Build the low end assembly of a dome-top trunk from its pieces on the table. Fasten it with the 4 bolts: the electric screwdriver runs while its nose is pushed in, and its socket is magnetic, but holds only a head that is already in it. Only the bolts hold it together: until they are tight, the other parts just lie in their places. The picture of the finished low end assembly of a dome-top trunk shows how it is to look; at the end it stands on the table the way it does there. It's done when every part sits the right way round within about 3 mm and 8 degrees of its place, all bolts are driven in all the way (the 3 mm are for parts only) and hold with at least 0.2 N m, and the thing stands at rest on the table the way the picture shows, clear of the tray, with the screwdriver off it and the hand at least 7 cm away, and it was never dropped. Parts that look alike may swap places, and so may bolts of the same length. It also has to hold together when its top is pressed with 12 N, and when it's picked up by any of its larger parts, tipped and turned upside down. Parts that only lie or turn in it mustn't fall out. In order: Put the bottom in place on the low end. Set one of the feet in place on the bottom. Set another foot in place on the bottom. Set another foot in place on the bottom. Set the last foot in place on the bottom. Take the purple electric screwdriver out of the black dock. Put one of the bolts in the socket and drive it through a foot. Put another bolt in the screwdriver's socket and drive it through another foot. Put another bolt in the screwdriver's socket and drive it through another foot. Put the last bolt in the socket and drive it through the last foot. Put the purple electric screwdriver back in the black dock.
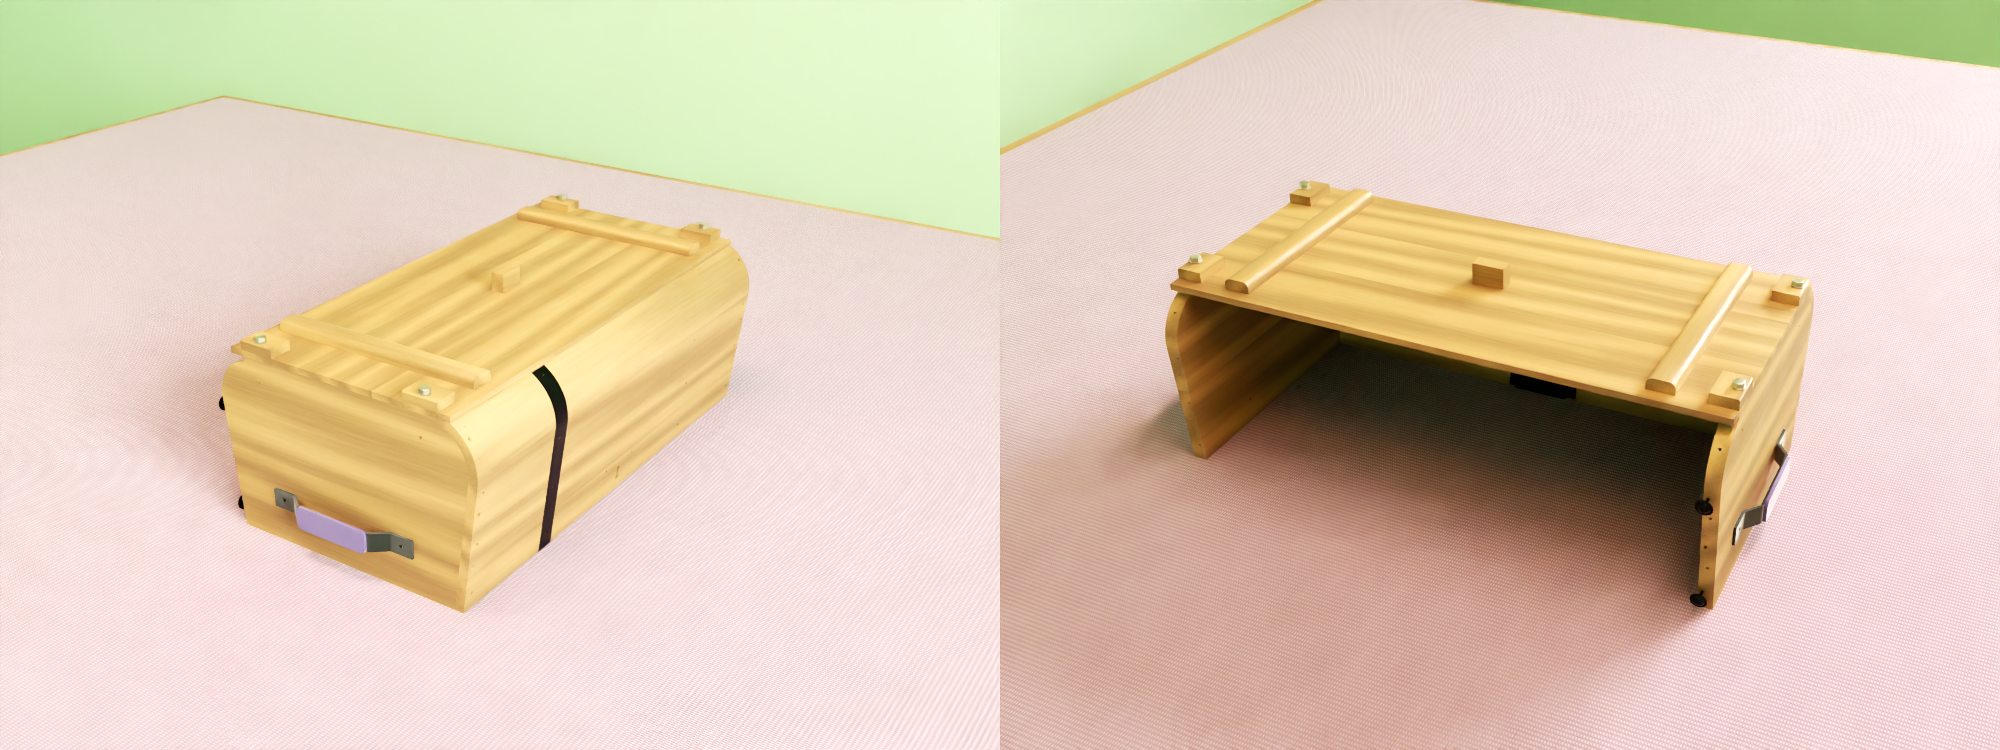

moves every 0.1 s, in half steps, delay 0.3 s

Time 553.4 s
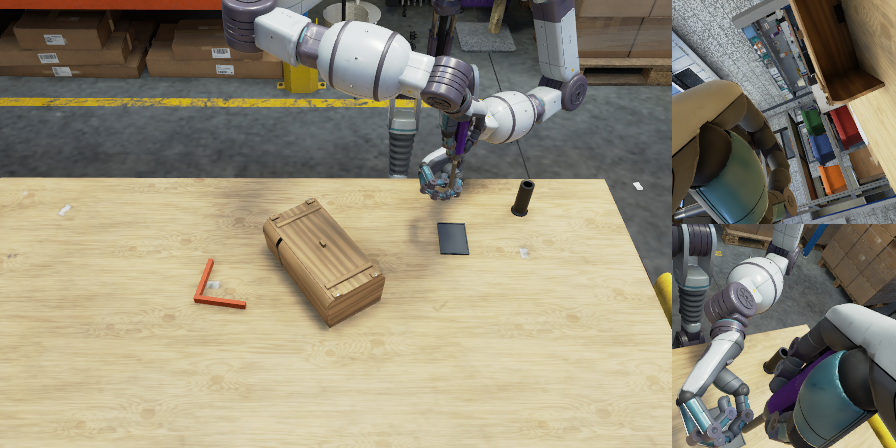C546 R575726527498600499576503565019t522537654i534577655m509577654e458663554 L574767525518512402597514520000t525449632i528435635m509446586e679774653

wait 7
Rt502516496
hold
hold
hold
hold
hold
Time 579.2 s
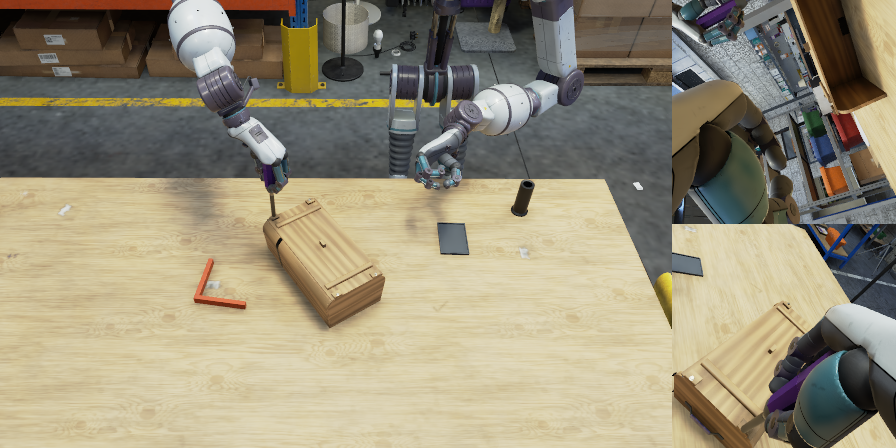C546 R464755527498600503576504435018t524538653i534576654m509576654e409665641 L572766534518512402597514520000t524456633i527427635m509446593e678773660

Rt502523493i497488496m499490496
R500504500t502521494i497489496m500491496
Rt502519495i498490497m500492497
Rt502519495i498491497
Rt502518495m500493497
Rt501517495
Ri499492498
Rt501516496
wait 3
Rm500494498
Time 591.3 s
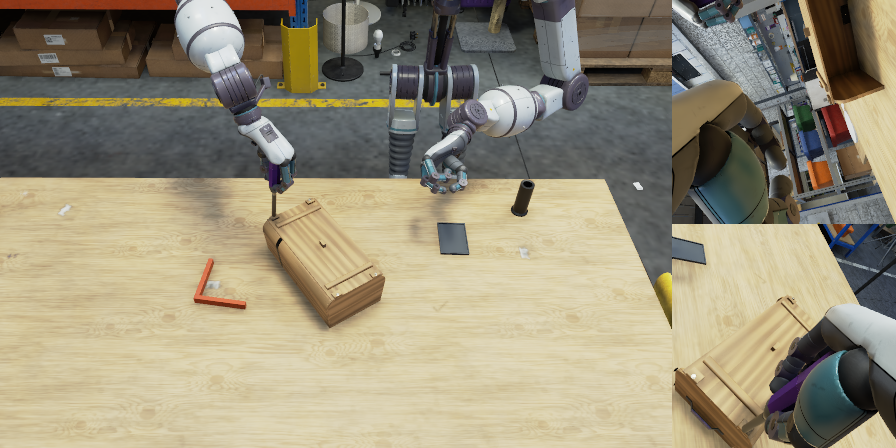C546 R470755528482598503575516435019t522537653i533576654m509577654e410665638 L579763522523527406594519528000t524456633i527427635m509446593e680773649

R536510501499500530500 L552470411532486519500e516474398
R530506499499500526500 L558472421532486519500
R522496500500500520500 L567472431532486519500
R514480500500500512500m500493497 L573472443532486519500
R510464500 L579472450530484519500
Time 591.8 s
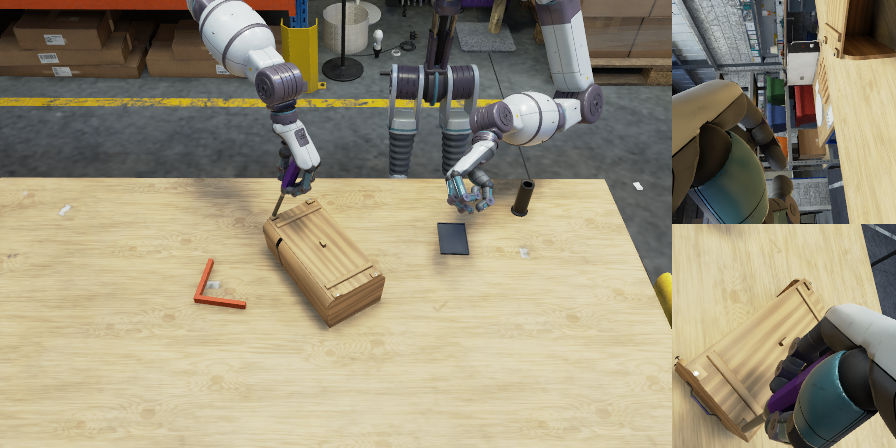C546 R477757528457590503568534435019t522537653i533577655m509577655e412668626 L593757500527556421585524546000t524456633i527427635m509446593e684767624

R510454496500496500500 L585474462530484519500
R520450490502492494500 L591476472532486519500
R542450481504488488500 L600474480532486519500
R568458479504484484500 L602474484532484519500
R590474478504482482500e515496448 L604478488530484517500
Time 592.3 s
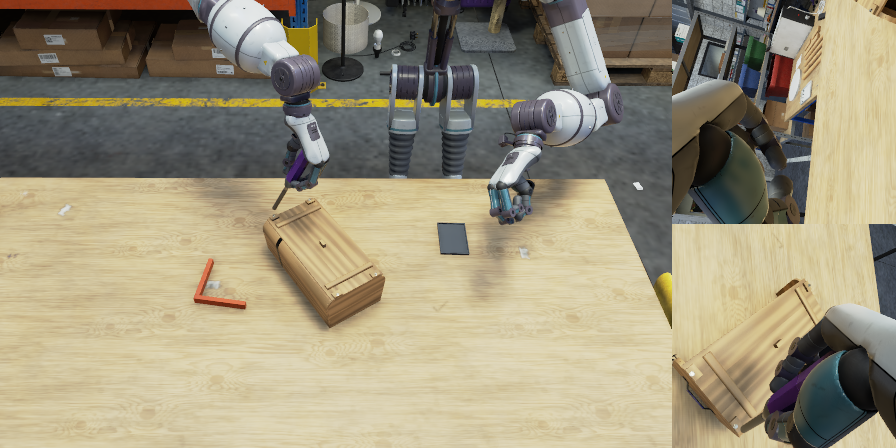C546 R480748526456590502569536437019t522537653i533577655m509577655e412667623 L612752491525577441575523562000t524456633i527427635m509446593e694758611

R600488480504482480500 L608478490530486517500
R604494478504484480500 L608478490532486519500
R604498478504484480500 L606480492532484519500
R604496476504482480500 L606478490532484519500
R602496478504482480500e529510433 L606474488530486517500
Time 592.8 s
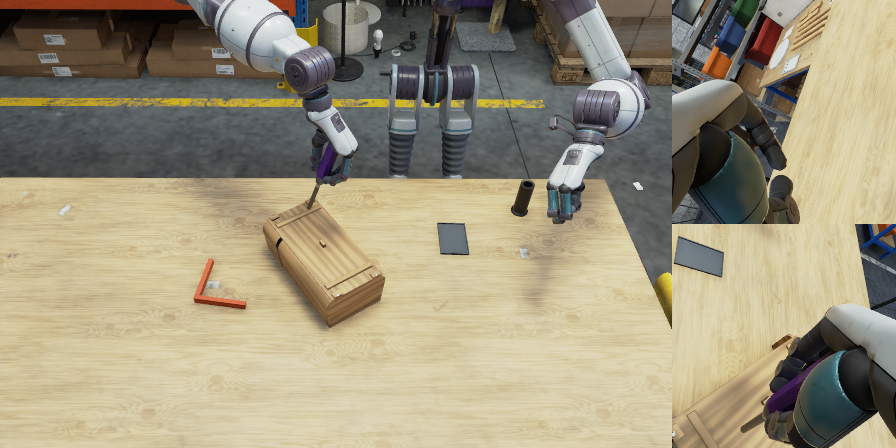C546 R503742521470595499582525449019t522537653i533577655m509577655e416667610 L639747489516593468563515576000t524456633i527427635m509446593e707747609

R602498480504482480500 L598478488528488517500
R602500482504484482500 L584484490524488516500
R606500486502484482500 L562488493518490510500
R608502492502482484500e543516433 L542492497512494506500
R608504500502482486500 L520498500
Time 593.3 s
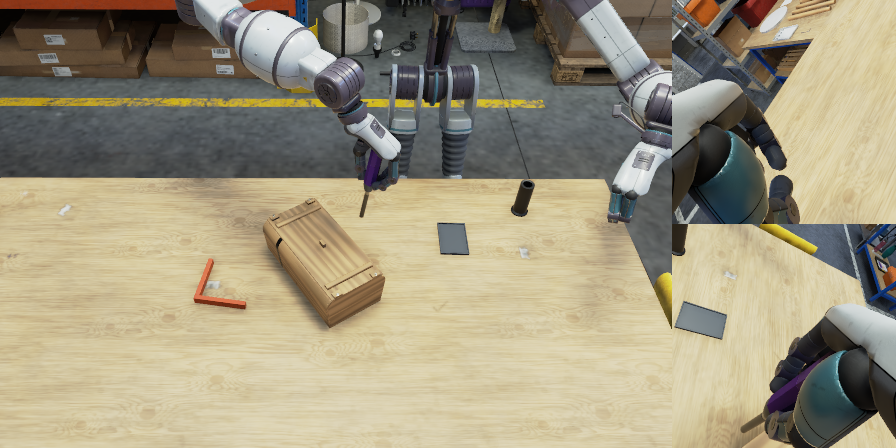C546 R530742515486599499592512464019t522537653i533577655m509577655e425671592 L664742487503600494552504586000t524456633i527427635m509446593e715737605

R608504510502482488500
R606504522502482490500e549518441
R603502530502484494500
R599500538500484496500
R597500546500484498500e553510447
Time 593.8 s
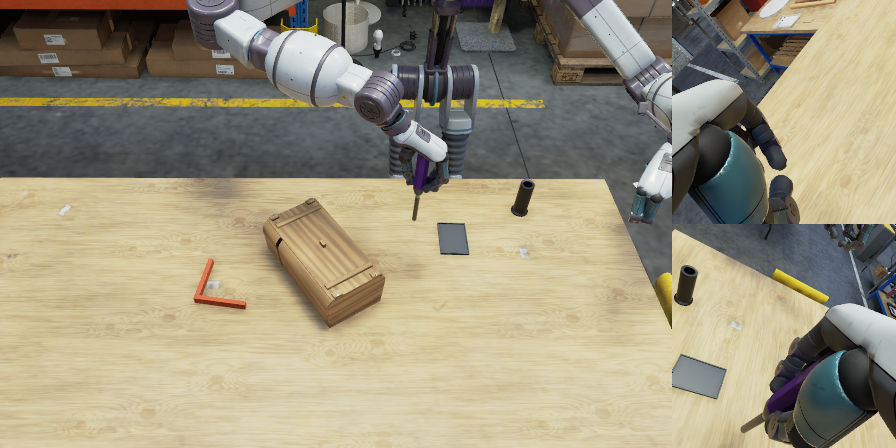C546 R562743517498600500598502481019t522537653i533577655m509577655e437676575 L670741487500600500549500587000t524456633i527427635m509446593e717735604

R595500550500484500500
R597500552500484500500
R597504556500484500500e567510447
R597504556500484500500
R595500554500484500500
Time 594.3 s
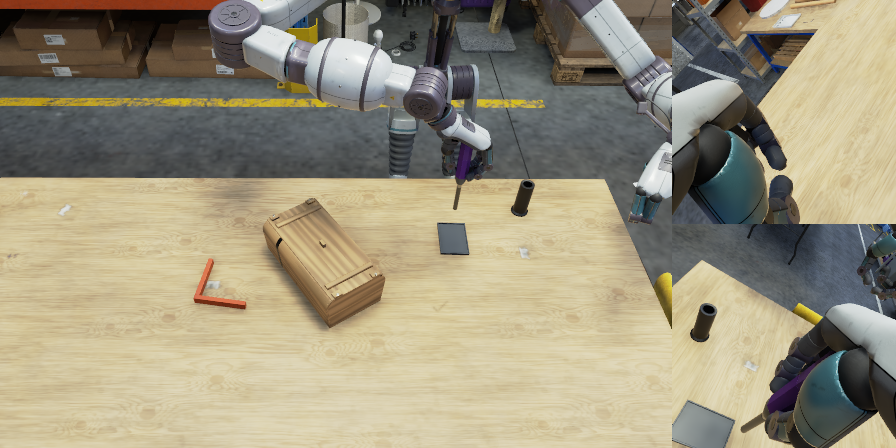C546 R584743528498600500600502494019t522537653i533577655m509577655e452679560 L670740487500600499549500587000t524456633i527427635m509446593e717735604

R595500554502484500500t500516495e581508448
R595500554500484500500
R597498554500486500500
R595500556500486500500
R593502558500486500500t501516496e595508462
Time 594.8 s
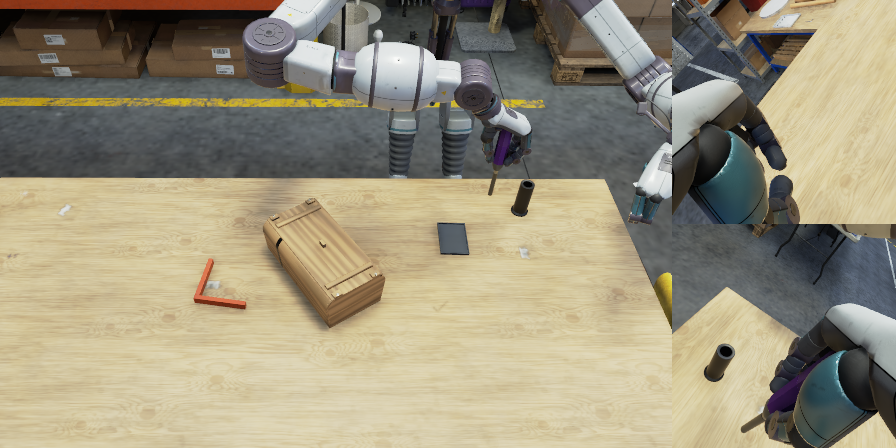C546 R609744542497600500600503508019t522537653i533577655m509577655e473681546 L670741487500600500549500587000t524456633i527427635m509446593e717735604

R585508566500490500500
R575516571500494498500
R555524563
R535530545i499492497
R514532522
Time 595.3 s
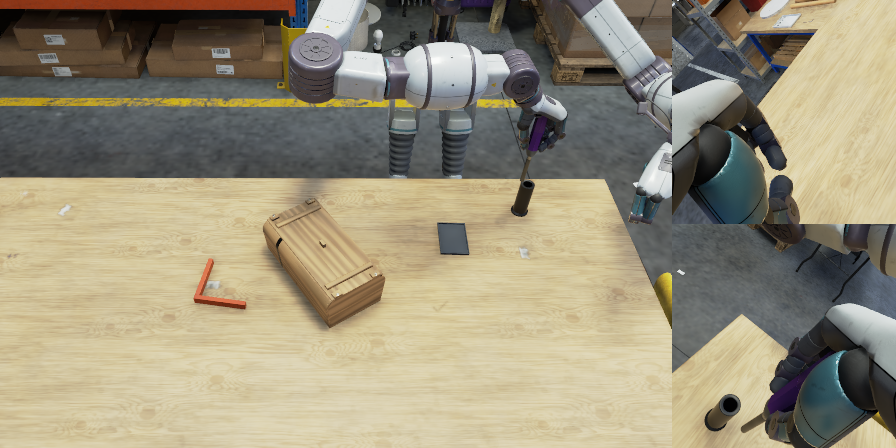C546 R634747559497600500598503518019t522538653i533577655m509577655e497685537 L670741487500600500549500587000t524456633i527427635m509446593e717735604

R502530506e504516502
R498516500
R500504500
hold
hold
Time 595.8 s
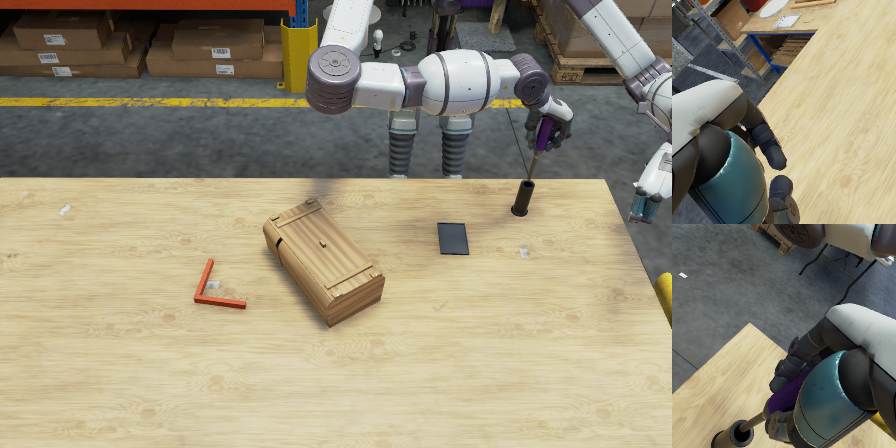C546 R637754564497600500598503518019t522538653i533577654m509577655e502690537 L669741487500600499549500587000t524456633i527427635m509446593e717735604

hold
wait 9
R500502500
R498516500498500500500
R498532498
R500552498496500500500
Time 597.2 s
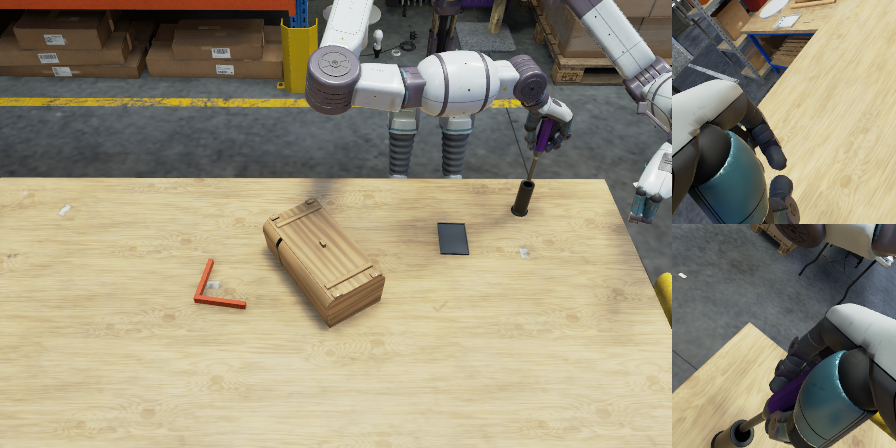C546 R637754564497600500598503518019t522538653i533577654m509577655e502690537 L670741487500600499549500587000t524456633i527427635m509446593e717735604

R502566498494500500500
R500576500
R500572502498500500500e504536512
R500560500
R500544500
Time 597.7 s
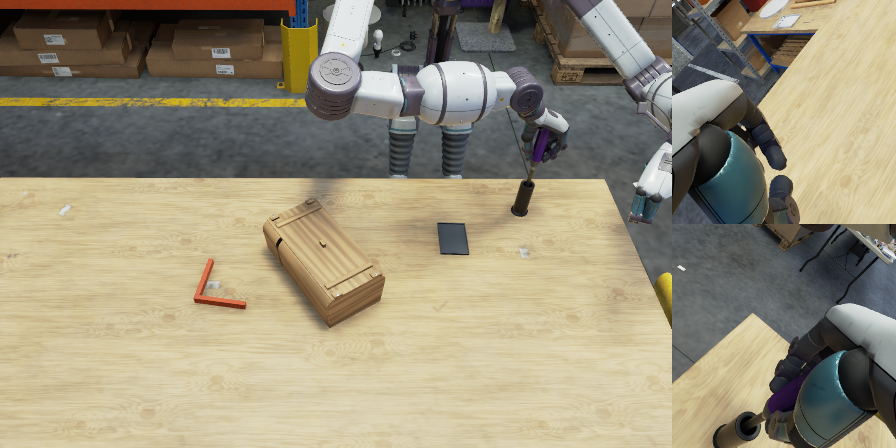C546 R637766563497600497598504518019t522538653i533577654m509577655e502699539 L670741487500600499549500587000t524456633i527427635m509446593e717735604

R500530500
R500522500
R500516500
R500514502
R500508502
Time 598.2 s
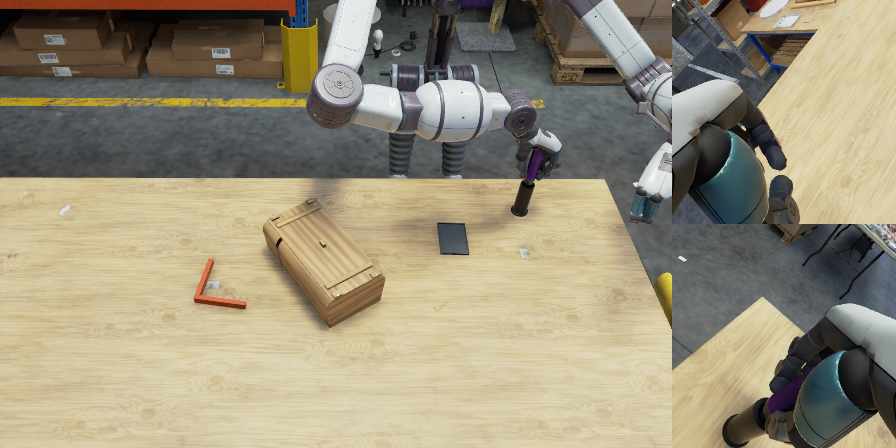C546 R637780563497600497598504518019t522538653i533577654m509577655e503705541 L670741487500600499549500587000t524456633i527427635m509446593e717735604

hold
hold
hold
hold
hold
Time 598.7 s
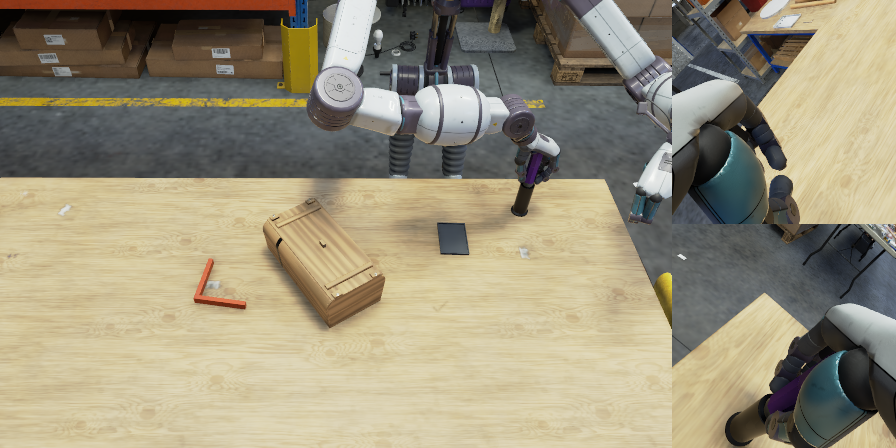C546 R637782563497600497598504518019t522537653i533577654m509577654e503706542 L670741487500600499549500587000t524456633i527427635m509446593e717735604

hold
hold
hold
hold
hold
hold
hold
hold
hold
hold
Rt502516496
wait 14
R500500502t501511497i499495499m500495498
Rt500503499i500498499m500498499
Rt500499500i500501500m500501500
hold
Ri500501500m500501500
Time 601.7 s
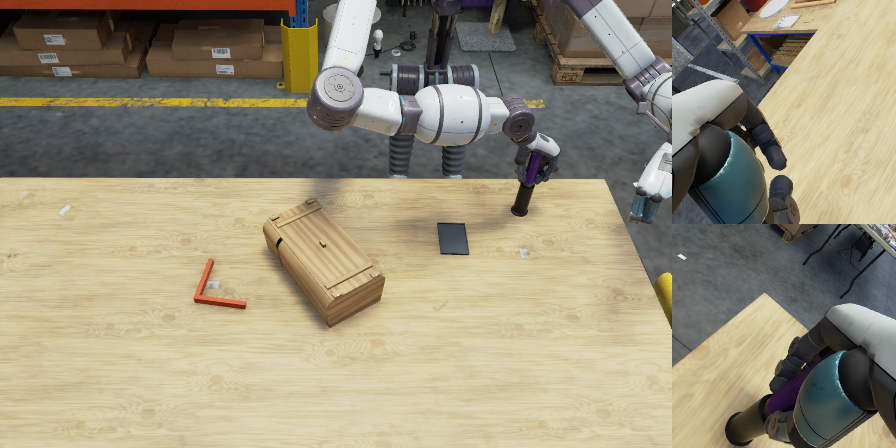C546 R637782563497600497598504518019t522537654i533577654m509577654e503706542 L670741487500600499549500587000t524456633i527427635m509446593e717735604

Rt500499500i500501500m500501500
Rt500497500i500504500m500504500
Rt500493500i500508500m500508500
Rt500491500i500511500m500513500
Rt500491499i500511500m500511500
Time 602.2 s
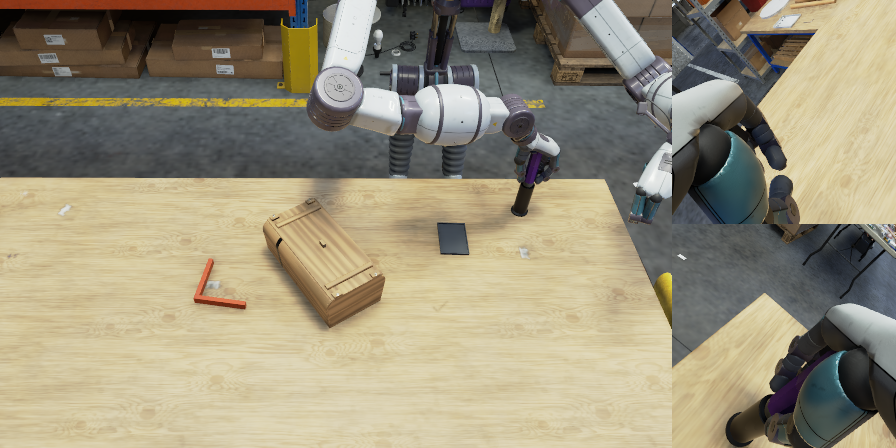C546 R637782563497600497598504518027t522533654i534581654m509581654e503706542 L670741487500600499549500587000t524456633i527427635m509446593e717735604

Rt500493499i500508500m500508500
Rm500503500
hold
hold
hold
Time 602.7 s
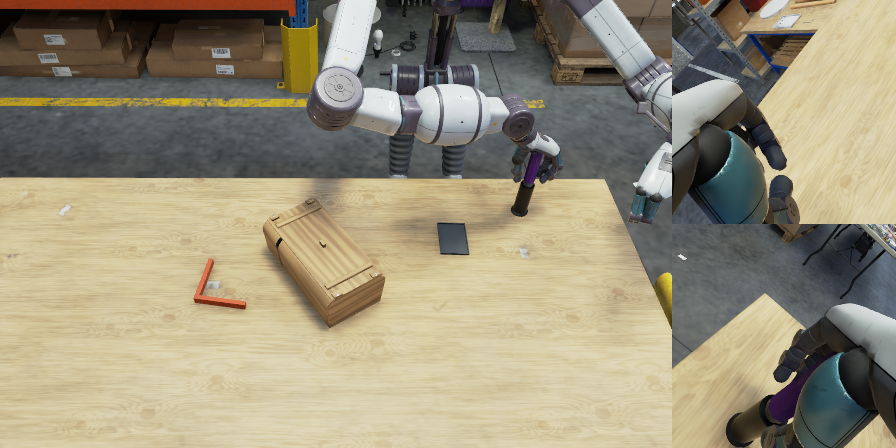C546 R637782564497600497598504518051t521523653i534594654m509594654e503706542 L670741487500600499549500587000t524456633i527427635m509446593e717735604

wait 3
R500498500
R500484500
R502466500
R500442500
R498424502e500452484
R498408502
R500402500
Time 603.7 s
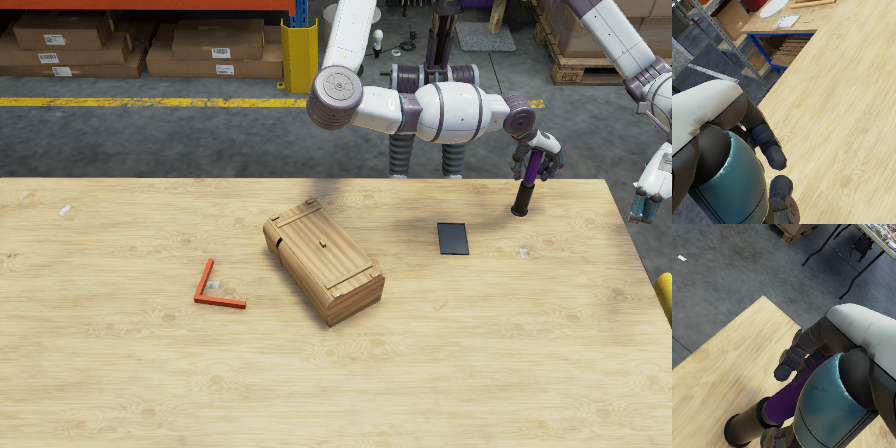C546 R637776564497600497598504518051t521522653i534594654m509594654e503703541 L670741487500600499549500587000t524456633i527427635m509446593e717735604

R500410500
R502422500
R502442500
R500462500e504470492
R500482500
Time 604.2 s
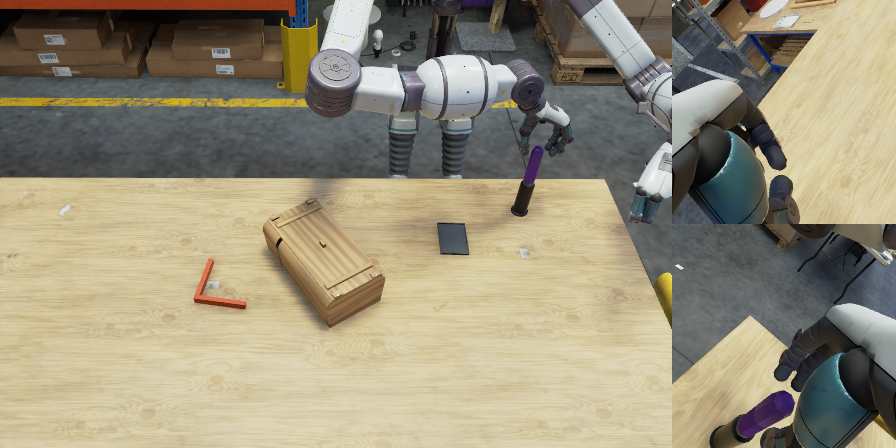C546 R637754564497600496598504518051t521522653i534594654m509594654e502690537 L670741487500600499549500587000t524456633i527427635m509446593e717735604

hold
hold
hold
hold
hold
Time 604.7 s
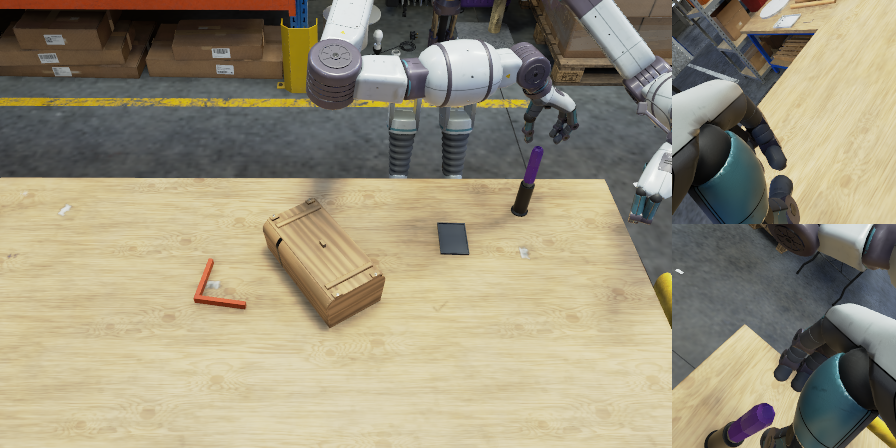C546 R637747564497600497598504518051t521522653i534594654m509594654e503686536 L670741487500600499549500587000t524456633i527427635m509446593e717735604

hold
hold
hold
hold
hold
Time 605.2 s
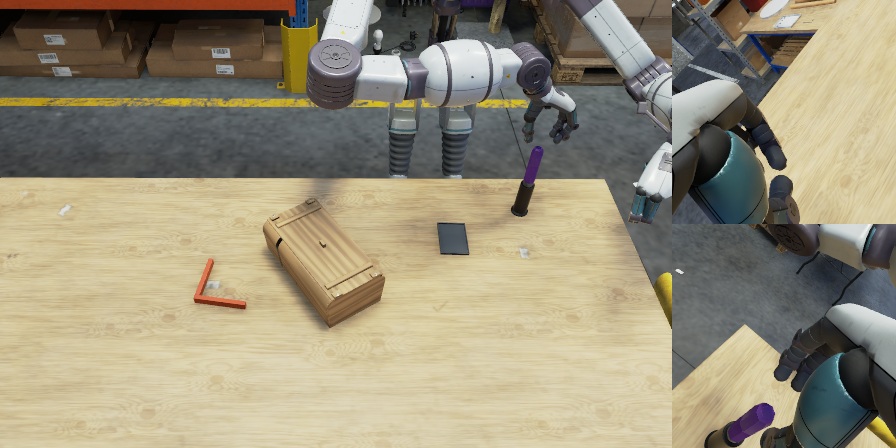C546 R637747564497600497598504518051t521522653i534594654m509594654e503686536 L670741487500600499549500587000t524456633i527427635m509446593e717735604

hold
hold
hold
hold
hold
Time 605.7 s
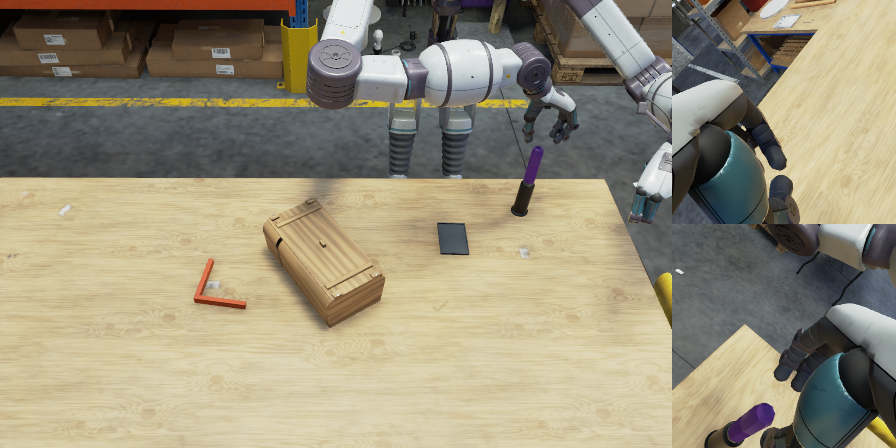C546 R637747564497600497598504518051t521522653i534594654m509594654e503686536 L670741487500600499549500587000t524456633i527427635m509446593e717735604

done
